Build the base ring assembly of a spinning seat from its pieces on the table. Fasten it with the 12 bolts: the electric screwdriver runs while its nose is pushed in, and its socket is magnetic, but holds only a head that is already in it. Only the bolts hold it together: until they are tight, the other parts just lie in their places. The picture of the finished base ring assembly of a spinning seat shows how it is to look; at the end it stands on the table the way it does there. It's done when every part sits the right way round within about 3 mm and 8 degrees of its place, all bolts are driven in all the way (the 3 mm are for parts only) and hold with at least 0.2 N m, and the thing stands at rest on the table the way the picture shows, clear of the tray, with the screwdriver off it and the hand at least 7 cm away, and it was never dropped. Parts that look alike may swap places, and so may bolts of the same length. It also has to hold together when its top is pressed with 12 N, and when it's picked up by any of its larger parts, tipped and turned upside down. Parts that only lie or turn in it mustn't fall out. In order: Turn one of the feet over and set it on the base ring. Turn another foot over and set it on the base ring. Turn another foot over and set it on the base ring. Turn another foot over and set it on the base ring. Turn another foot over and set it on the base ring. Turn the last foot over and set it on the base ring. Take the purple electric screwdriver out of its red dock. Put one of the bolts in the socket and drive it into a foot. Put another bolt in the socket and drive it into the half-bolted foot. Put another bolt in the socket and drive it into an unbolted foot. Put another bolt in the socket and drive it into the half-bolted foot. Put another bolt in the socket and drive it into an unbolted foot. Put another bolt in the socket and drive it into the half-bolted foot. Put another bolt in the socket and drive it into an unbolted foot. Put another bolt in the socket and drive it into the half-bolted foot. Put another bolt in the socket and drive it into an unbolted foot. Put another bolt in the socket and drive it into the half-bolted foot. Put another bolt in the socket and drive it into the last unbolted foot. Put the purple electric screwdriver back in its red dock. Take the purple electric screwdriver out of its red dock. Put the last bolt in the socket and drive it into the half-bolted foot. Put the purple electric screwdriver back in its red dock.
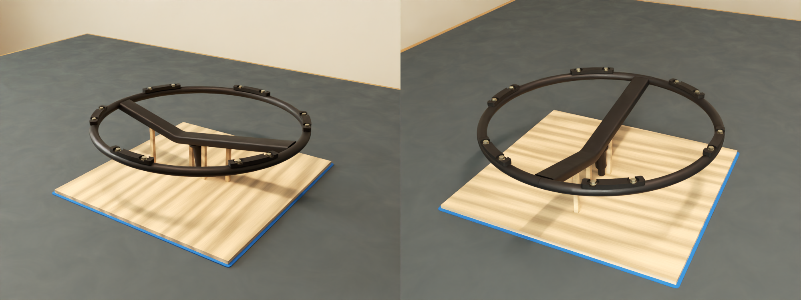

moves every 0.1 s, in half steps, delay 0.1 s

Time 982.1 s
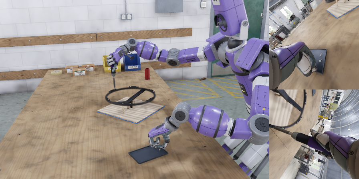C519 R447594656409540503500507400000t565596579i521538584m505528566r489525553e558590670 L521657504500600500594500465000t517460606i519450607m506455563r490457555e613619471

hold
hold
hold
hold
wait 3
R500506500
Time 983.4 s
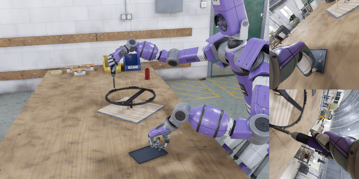C519 R447596656408540503500507400000t565596579i521538584m505528566r489525553e559592670 L521657504500600500594500465000t517460606i519450607m506455563r490457555e613619471

hold
hold
R500502500
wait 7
R500500500
hold
R501500498
hold
R501500496
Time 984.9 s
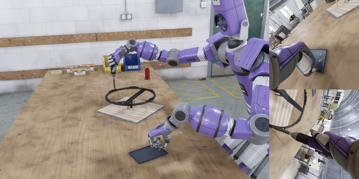C519 R447596656409540503500507400000t565596579i521538584m505528566r489525553e559592670 L521657504500600500594500465000t517460606i519450607m506455563r490457555e613619471

hold
hold
R500500500i500499493
R500500503
hold
R500500503
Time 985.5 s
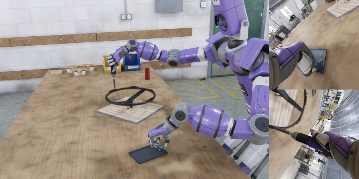C519 R447596655409541503500507400000t565596579i521538583m505528566r489525553e559592670 L521657504500600500594500465000t517460606i519450607m506455563r490457555e613619471

hold
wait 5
R500496500
R502494501
R503492500
hold
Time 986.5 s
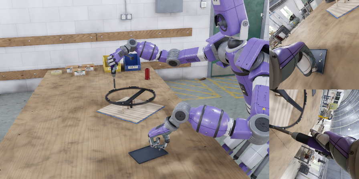C519 R447595656409540503500507400000t565596579i521538583m505528566r489525553e559592671 L521657504500600500594500465000t517460606i519450607m506455563r490457555e613619471

R500496500
R497498500
R497500500
R498502499
R500502500
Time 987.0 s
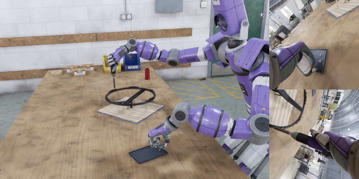C519 R447595656408540503500507400000t565596579i521538583m505528566r489525553e559592670 L521657504500600500594500465000t517460606i519450607m506455563r490457555e613619471

R500502500
R502502501
hold
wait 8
R501500498
hold
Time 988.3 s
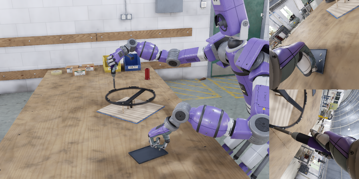C519 R447596656409540503500507400000t565596579i521538583m505528566r489525553e559592670 L521657504500600500594500465000t517460606i519450607m506455563r490457555e613619471

R500500497
R500500497
hold
R501500498
hold
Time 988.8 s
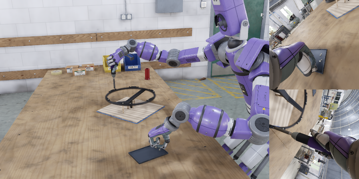C519 R447596655409540503500507400000t565596579i521538583m505528566r489525553e559592670 L521657504500600500594500465000t517460606i519450607m506455563r490457555e613619471

R502496501
R500496503
hold
R500498500
hold
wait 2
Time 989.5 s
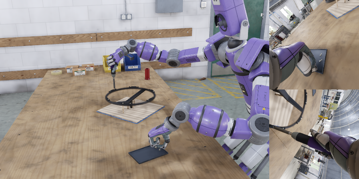C519 R447596656408540503500507400000t565596579i521538583m505528566r489525553e559592670 L521657504500600500594500465000t517460606i519450607m506455563r490457555e613619471

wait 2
R500502500
R500504500
R500504500
R500504500
R499508502
R497510500
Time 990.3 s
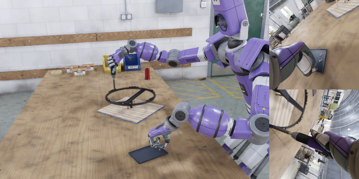C519 R447597656409540503500507400000t565596579i521538583m505528566r489525553e559592670 L521657504500600500594500465000t517460606i519450607m506455563r490457555e613619471

R497512500
R496512499
R497512500
hold
hold
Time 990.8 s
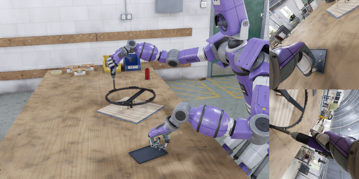C519 R447598656409541503500507400000t565596579i521538583m505528566r488525553e558592669 L521657504500600500594500465000t517460606i519450607m506455563r490457555e613619471

R499510502
hold
hold
hold
R497510503
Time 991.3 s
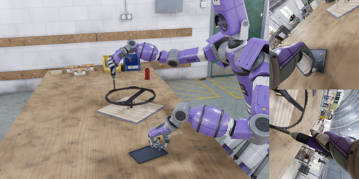C519 R447598656409541503500507400000t565596579i521538583m505528566r488525553e558592669 L521657504500600500594500465000t517460606i519450607m506455563r490457555e613619471

hold
hold
hold
R498510499
hold
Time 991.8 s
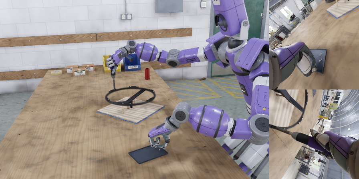C519 R447598656409541503500506400000t565596579i521538583m505528566r488525553e558592669 L521657504500600500594500465000t517460606i519450607m506455563r490457555e613619471

hold
R499510502
hold
hold
hold
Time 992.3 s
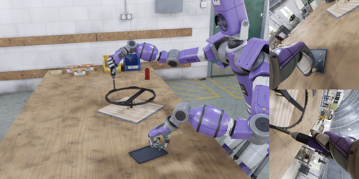C519 R447598656409541503500507400000t565596579i521538583m505528566r488525553e558592669 L521657504500600500594500465000t517460606i519450607m506455563r490457555e613619471

hold
hold
hold
hold
hold
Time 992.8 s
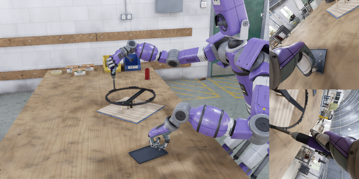C519 R447598656409541503500507400000t565596579i521538583m505528566r488525553e558592669 L521657504500600500594500465000t517460606i519450607m506455563r490457555e613619471

R497510500
hold
R497510500
R497510500
hold
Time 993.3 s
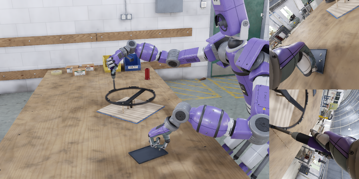C519 R446599656409541503500507400000t565596579i521538583m505528566r488525553e558592669 L521657504500600500594500465000t517460606i519450607m506455563r490457555e613619471

hold
hold
R497510500
hold
hold
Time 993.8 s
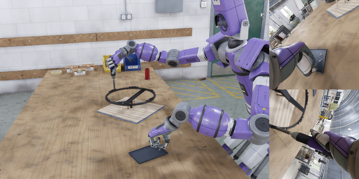C519 R446599656409541503500507400000t565596579i521538583m505528566r488525553e558592669 L521657504500600500594500465000t517460606i519450607m506455563r490457555e613619471

hold
hold
hold
hold
hold
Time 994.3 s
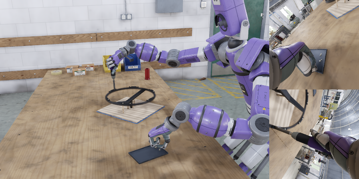C519 R446599656409541503500507400000t565596579i521538583m505528566r488525553e558592669 L521657504500600500594500465000t517460606i519450607m506455563r490457555e613619471

hold
hold
R498510499
hold
Ri500499493
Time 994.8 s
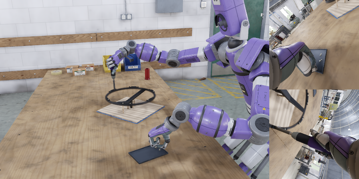C519 R446599656409541502500507400000t565596579i521537583m505528566r488526554e558592669 L521657504500600500594500465000t517460606i519450607m506455563r490457555e613619471

hold
hold
hold
R499508502
Ri501499493
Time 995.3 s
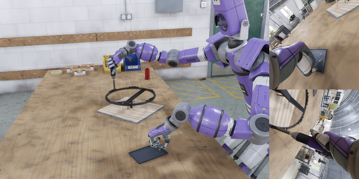C519 R446599656409541503500507400000t565596579i521537583m505528566r488526554e558592669 L521657504500600500594500465000t517460606i519450607m506455563r490457555e613619471

hold
hold
hold
hold
hold
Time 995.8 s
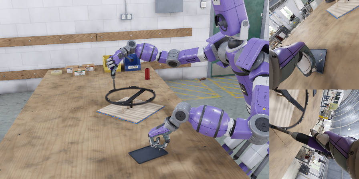C519 R446599656409541503500507400000t565596579i521537583m505528566r488526554e558592669 L521657504500600500594500465000t517460606i519450607m506455563r490457555e613619471

hold
hold
hold
hold
hold
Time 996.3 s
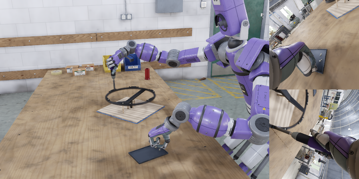C519 R446599656409541503500507400000t565596579i521537583m505528566r488526554e558592669 L521657504500600500594500465000t517460606i519450607m506455563r490457555e613619471

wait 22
L500500503
R498506499 L502502510
R498502499 L507506519
R500500500 L510512525
R499496502 L510514528
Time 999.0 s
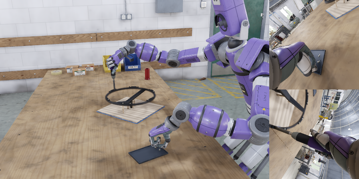C519 R446598656409541503500507400000t565596579i521537583m505528566r488526554e558592669 L522658507500600500594500465000t517460606i519450607m506455563r490457555e613620472

R499492502 L505516518
R498486499 L502518510
R500470497 L501516498
R503454497 L500512494
R504458498 L498508487
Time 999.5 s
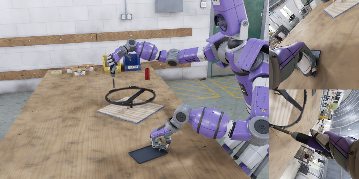C519 R446593655408540503500507400000t566596579i521537583m505528566r489526554e558590669 L523662509500600500594500465000t517460606i519450607m506455563r490457555e614622473

R502468501 L495502485
R502480501 L495502482
R500492500 L495502482
L495502482
L493500483i502511492
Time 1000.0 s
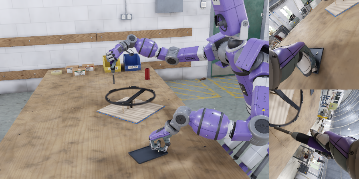C519 R446589656408540503500507400000t566596579i521537583m505528566r489526554e557588669 L521662505500600500594500465000t517460606i519450607m506455563r490457555e614621472

L493490486
L497478492i502510493
L495472485
L491472471
L491476465
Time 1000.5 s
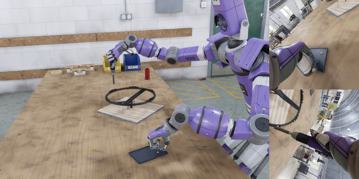C519 R446589656408540503500507400000t566596579i521537583m505528566r489526554e557588669 L520657500500600499594500465000t517460606i520450607m506455563r490457555e612618471

L493482472
L496490483
L498494493
hold
hold
